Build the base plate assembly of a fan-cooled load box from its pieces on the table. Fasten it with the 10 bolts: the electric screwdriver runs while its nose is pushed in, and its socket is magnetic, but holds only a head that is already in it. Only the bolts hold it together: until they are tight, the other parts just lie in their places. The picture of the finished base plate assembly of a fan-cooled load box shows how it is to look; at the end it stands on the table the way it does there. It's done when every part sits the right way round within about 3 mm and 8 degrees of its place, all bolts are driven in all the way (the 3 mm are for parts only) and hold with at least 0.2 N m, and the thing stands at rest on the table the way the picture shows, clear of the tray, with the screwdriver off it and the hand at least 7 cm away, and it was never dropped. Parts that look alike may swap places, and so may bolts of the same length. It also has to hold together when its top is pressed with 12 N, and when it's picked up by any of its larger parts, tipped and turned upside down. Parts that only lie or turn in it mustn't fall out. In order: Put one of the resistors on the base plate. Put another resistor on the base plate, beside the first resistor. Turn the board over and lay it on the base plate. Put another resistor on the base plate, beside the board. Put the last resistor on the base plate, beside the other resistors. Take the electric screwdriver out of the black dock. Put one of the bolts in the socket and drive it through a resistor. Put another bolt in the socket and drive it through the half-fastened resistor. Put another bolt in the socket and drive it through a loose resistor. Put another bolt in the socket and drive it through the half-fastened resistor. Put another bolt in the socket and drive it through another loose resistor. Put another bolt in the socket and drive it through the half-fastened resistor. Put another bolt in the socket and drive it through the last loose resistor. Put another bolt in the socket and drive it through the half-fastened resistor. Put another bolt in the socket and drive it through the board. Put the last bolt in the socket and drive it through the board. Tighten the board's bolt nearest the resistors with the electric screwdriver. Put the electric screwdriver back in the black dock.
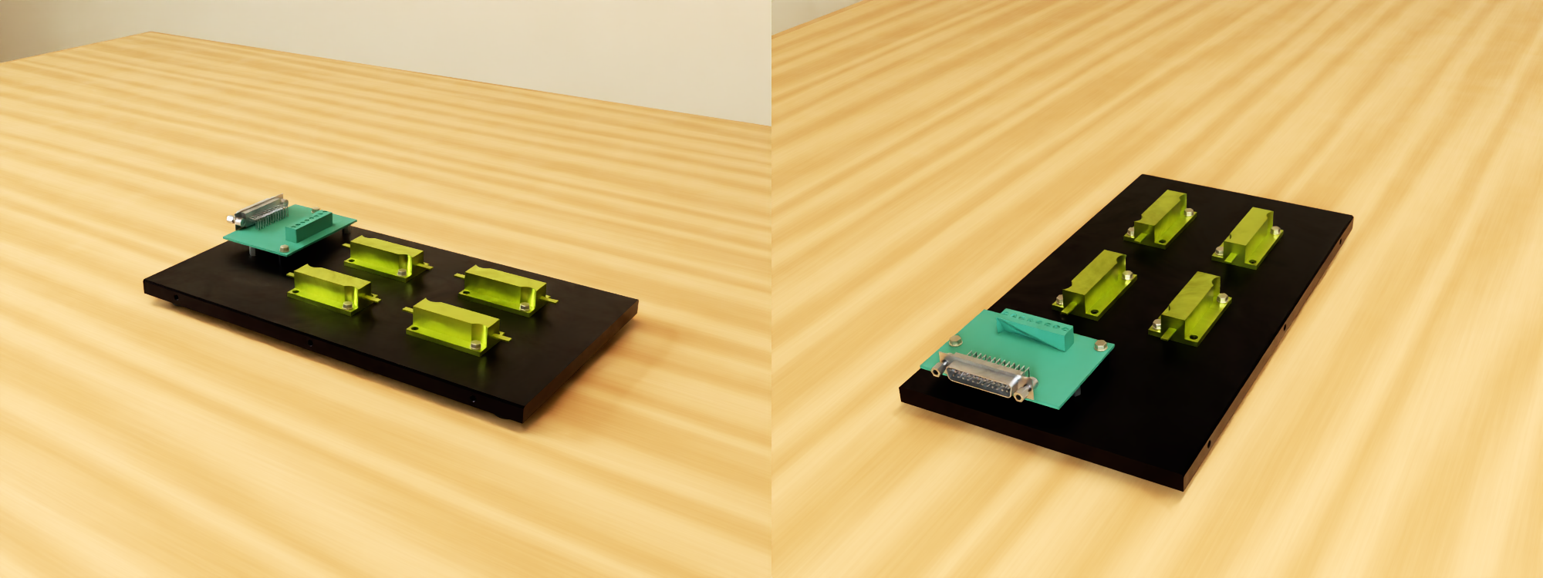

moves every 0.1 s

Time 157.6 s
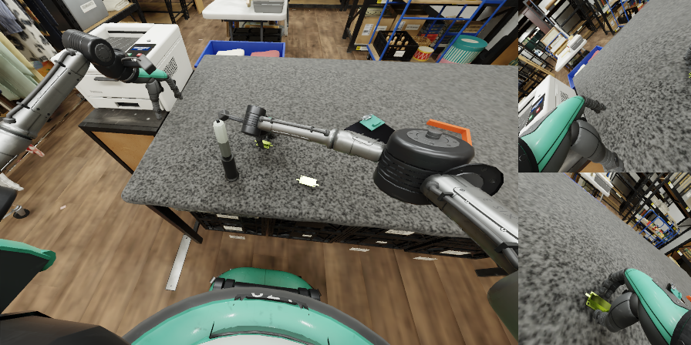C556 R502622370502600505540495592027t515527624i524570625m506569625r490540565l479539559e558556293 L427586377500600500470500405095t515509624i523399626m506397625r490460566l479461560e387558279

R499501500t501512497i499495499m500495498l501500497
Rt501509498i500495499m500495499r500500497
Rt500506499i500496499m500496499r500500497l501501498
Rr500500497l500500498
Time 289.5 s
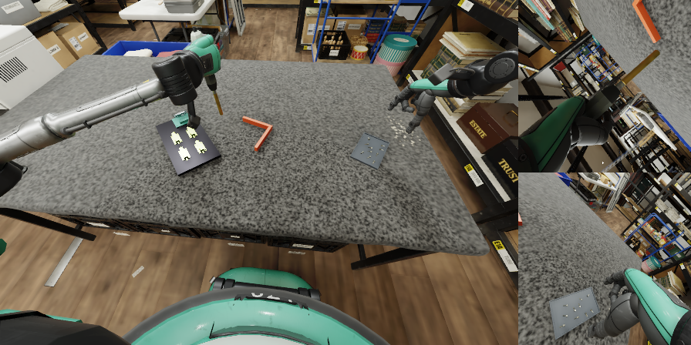C557 R602587351499600500493500600062t515496625i519601626m505545589r490540566l479539560e624543244 L456556377443511581418486444000t534436603i520461566m505463567r491467564l479469562e394550279

Ri498504498m501499490
Ri498503499m501499494
hold
Ri498503499
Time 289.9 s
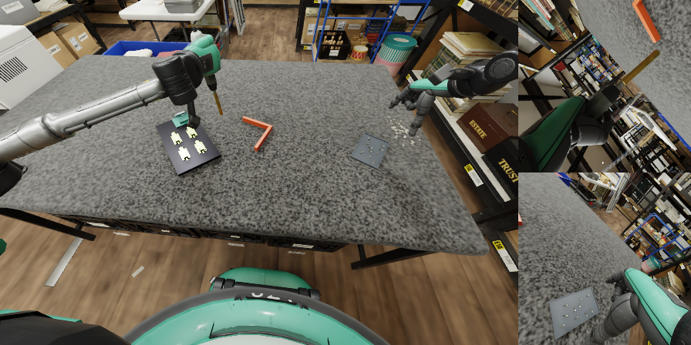C557 R602587351499600500493500600071t515488623i516604624m506543575r490540566l479539560e624543244 L456556377443511581418486444000t534436603i520461566m505463567r491467564l479469562e394550279

Rm500500499
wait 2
R500501500 L501498499
R502505502500498500500 L504494499500502500500
R505510503500495500500t500504501i500497501 L510488500500505500500
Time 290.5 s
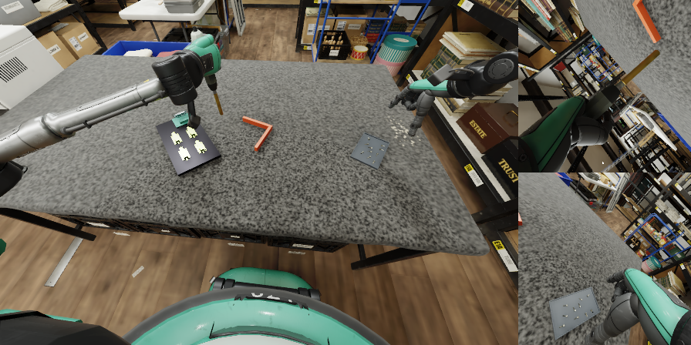C557 R602587351499600500492500600071t515488623i515605624m506543575r490540566l479539560e623543244 L457556377443511582418486445000t534436603i520461566m505463567r491467564l479469562e395550279

R507514504500494500500t500507502m500500499 L518482500500510500500
R507515504500493500500t500515503i500490503m500500498r500500498l500500498 L527477500500515501500
R507514504500494500500t501529502i501476504m500500497r500500497l500500497 L536475499500519501500
R507512504500495500500t501528501i501474503m500500497l501500497 L542474499500523501500
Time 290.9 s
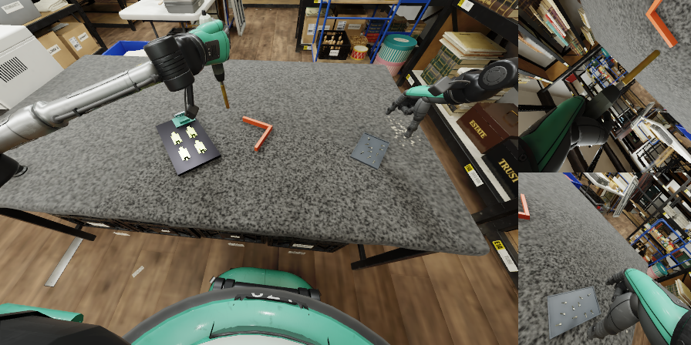C557 R604593353499600500483500599051t515503626i515594627m506543573r490540564l479539558e622545246 L468548378459509591409485461000t534436603i520461566m505463567r491467564l479469562e395547281

R505508503500496500500t502535497i502466500m500500497r500500497l501501497 L546477500500525502500
R502505502t501524495i501476497m500500497r500500497 L546481501500526502500l500492484
R502503501501498500500t501520494i501480495m500500497l500500498 L543488502500525502500
R502504501500498500500t501506496i501493496m500500497r500501497l500500498 L536492502500522501500e507483509
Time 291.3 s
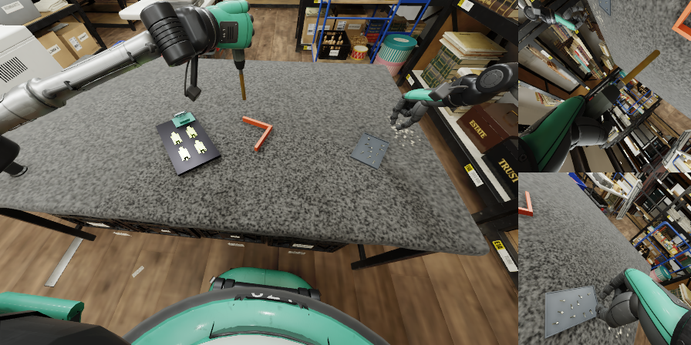C557 R606596354499600500479500598000t517537622i517559626m506543569r490540561l479540555e622546247 L487540378491508599402482493000t534436603i520461566m505463567r491467564l479469562e398542285

R502504501500498500500t501504496i501494495m500500497l500500498 L526495502500516501500m499493491
R503505501500497500500t501499495i500500498m500500497r500501497l500501498 L516496501500511500500
R505510503500495500500t501500496i500499499m500500497r500501497l500501498 L508499500499506500500l499492484
R509516506500492500500t501498498i500503501m500500497l500501498
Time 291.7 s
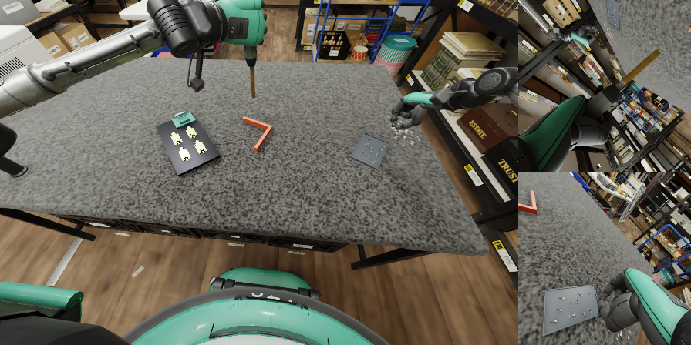C557 R607599355499600500474500597000t518540617i518555622m506544565r490541558l479541552e621548248 L495539379508507599402482509000t534436603i520461566m505463567r491467564l479469562e400538287

R512521508500490500500t500499499i500501500r500501498
R514523507500490499500t500502499i500497499m500501498l500501499
R511520506500491499500t500503498i500495498r500501499 Lm500493491
R507515505501493500500m500501499
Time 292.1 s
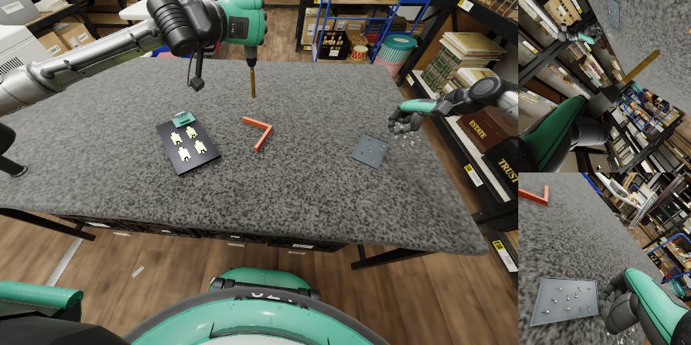C557 R612608358500600499461501592000t518541615i518554621m506544563r490542556l478542551e617552254 L495539379508508599402482510000t534436603i520461566m505463567r491467564l479469562e400538287

R503507503m500501500 Lr499493488
hold
hold
hold
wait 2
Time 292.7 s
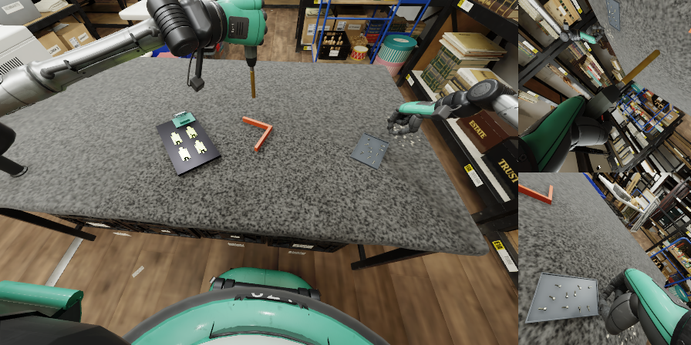C557 R613610359499600500459500591000t518541614i518553621m506545562r490543556l478542551e616553255 L495539379508508599402482510000t534436603i520461567m506463567r491467564l479469562e400538287

hold
Ll499492485
hold
hold
hold
hold
hold
hold
hold
hold
hold
hold
Lm500493492
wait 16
Li500492491
hold
hold
hold
hold
hold
hold
hold
Lm499494491
hold
hold
hold
hold
hold
hold
Li501492491
hold
hold
Lm500493492
hold
Ll500492486
hold
hold
hold
Ll499492485
hold
hold
hold
hold
hold
hold
hold
hold
hold
hold
hold
hold
hold
hold
Rt503499501i500501500m500500501
Rt500490506i499514504m500499504r500499503l500500502
Rt496472510i498532506m500497506r500499504l501498507
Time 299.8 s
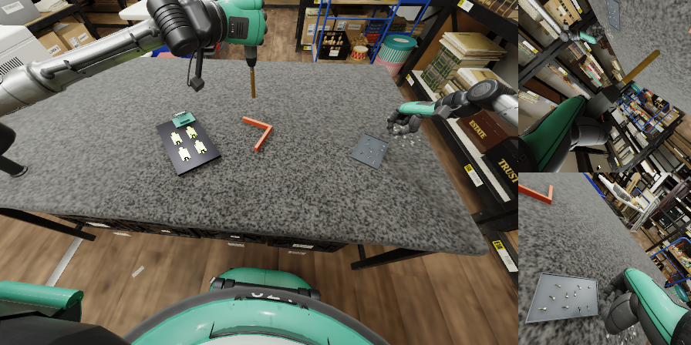C557 R613610359499600500459500591000t520539616i517556622m506545564r490543556l478542551e616553255 L495539379508508599402482510000t534436603i520461567m505463567r491467564l479469562e400538287

Rt496462509i498538504m500499509r500498508l501498505
Ri498528500m500499508r500499505l500499503
Rt499481500m500501506r500500502l500500502
Ri500505499r500500502 Ll498493485
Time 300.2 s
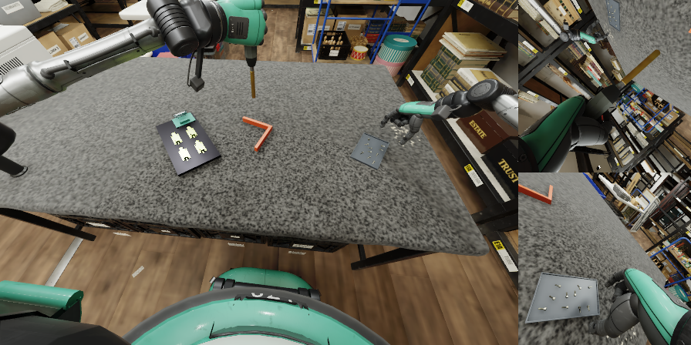C557 R613610359499600500459500591051t515503625i515593625m506543573r490541563l479540556e616553255 L495539379508508599402482510000t534436603i520461567m505463567r491467564l479469562e400538287

Rl500500502
Rt500503500i500494498r500499503l500499502
Rt500506497i500488489l500499502 Ll499492485
Rt500511490i500486484
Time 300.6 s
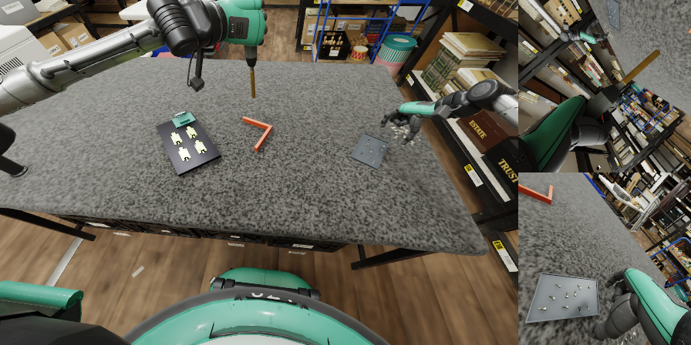C557 R613610359499600500459500591048t515503624i515587622m506544574r490540566l479539559e616553255 L495539379508508599402482510000t534436603i520461567m505463567r491467564l479469562e400538287

Rt500513483i501489485
Rt501510485i502490492 Ll499492485
Rt501510490i502489497
Rt501510497i501490500 Lm500494491
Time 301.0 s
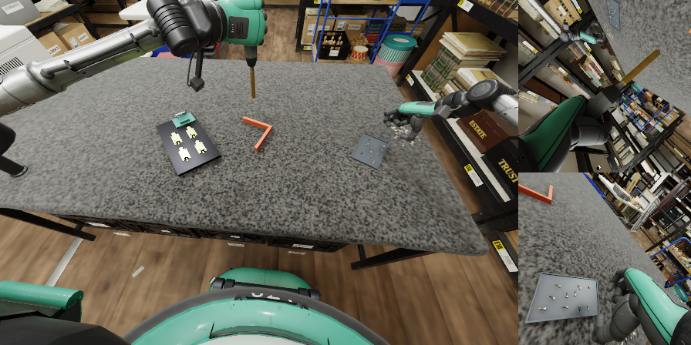C557 R613610359499600500459500591026t516517607i517573608m506544574r490540566l479539560e616553255 L495539379508508599402482510000t534436603i520461567m505463567r491467564l479469562e400538287

Rt501511499i501488500
Rt501510500i501493500
Ri501495500
Ri500497500
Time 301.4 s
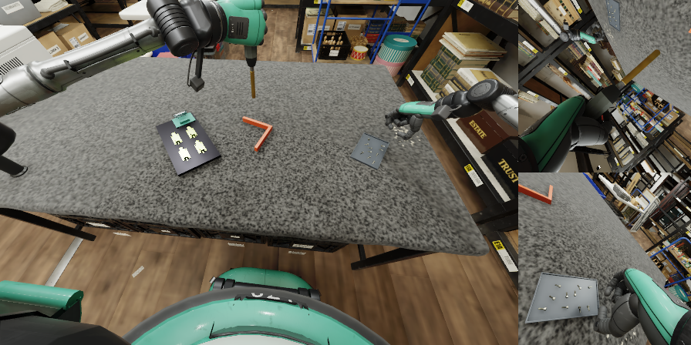C557 R613610359499600500459500591009t517529607i518562608m506544574r490540566l479539560e616553255 L495539379508508599402482510000t534436603i520461567m506463567r491467564l479469562e400538287

Rt500504500i500499500 Li500492491
Rt500499499i501494498m500500499r500500499l500500499
Rt501508495i503488494m500500497r500500497l500500498 Ll500492485
Rt502515492i504482490l501500497
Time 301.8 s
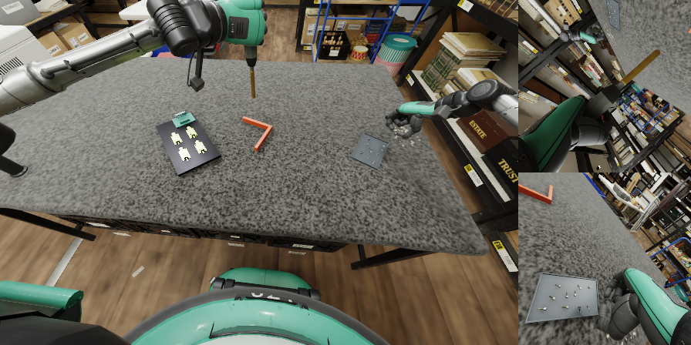C557 R613610359499600500459500591003t518532605i519556606m506544573r490540565l479539559e616553255 L495539379508508599402482510000t534436603i520461567m506463567r491467564l479469562e400538287

Ri502487493m500500497r500500497
Rt499495503i498510505m500500502r500500502l500500502 Ll499492485
Rt499496504r500500502l500500502 Lm499493492
Ri498509504
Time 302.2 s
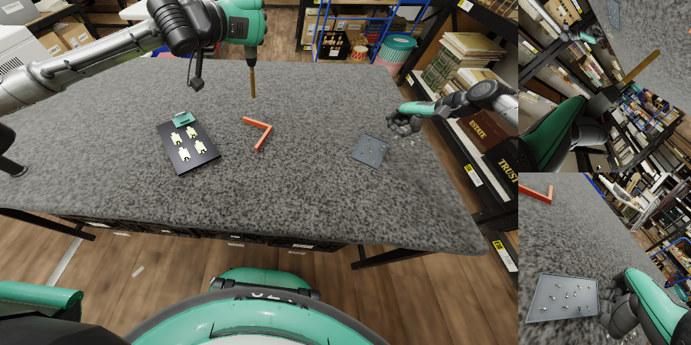C557 R613610359499600500459500591000t518536605i519556606m506544573r490540565l479539559e616553255 L495539379508508599402482510000t534436603i520461567m506463567r491467564l479469562e400538287

Rr500500502l500500501
Rr500500501
hold
hold
hold
hold
Li501492491
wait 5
Lm500494491
hold
hold
hold
hold
Lr500493487
Ll499493485
hold
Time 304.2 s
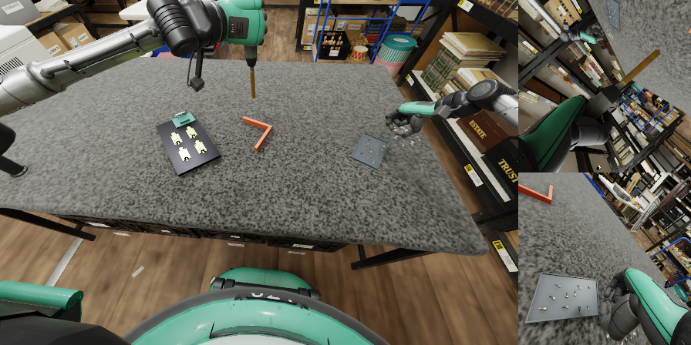C557 R613610359499600500459500591002t517534607i518559608m506544574r490540566l479539560e616553255 L495539379508508599402482510000t534436603i520461567m506463567r491467564l479469562e400538287

hold
hold
Lm500493492
hold
Lr499493488
hold
Ll499492485
hold
hold
hold
hold
Lr498493488
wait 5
Lr499493488
R501500500500501500500
R503503499499504502500
R505506499499510505500
R507510498499516508500 Lm499493491
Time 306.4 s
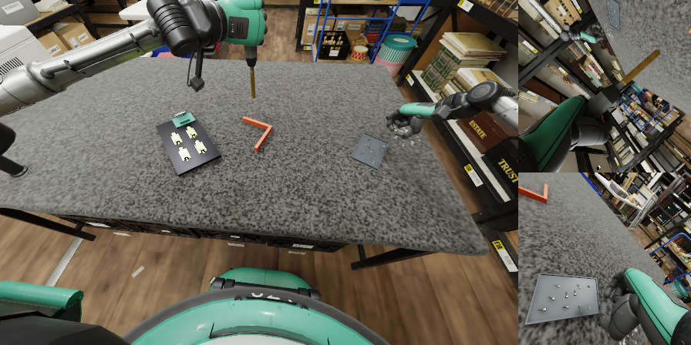C557 R614611359496600499464499593002t517534607i518559608m506544574r490540566l479539560e616553255 L495539379508508599402482510000t534436603i520461567m506463567r490467564l479469562e400538287

R509513498499522510500
R510517497499526513500
R511517497499528514500 Li500492491
R511516497499526513500e504502492
